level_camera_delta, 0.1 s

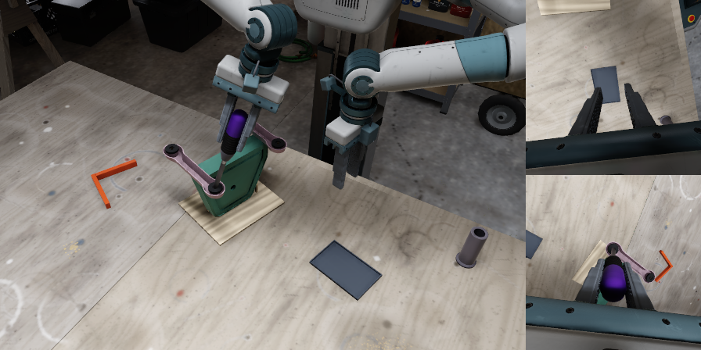R -61 632 749, -29 96 1, -91 -28 32, 33. L 182 729 743, 0 100 0, 70 -1 71, 40. Base. Camera 976, 0 70 72, 100 0 0

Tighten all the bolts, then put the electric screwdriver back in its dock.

R515506499499500512490 L500500500 B500500500
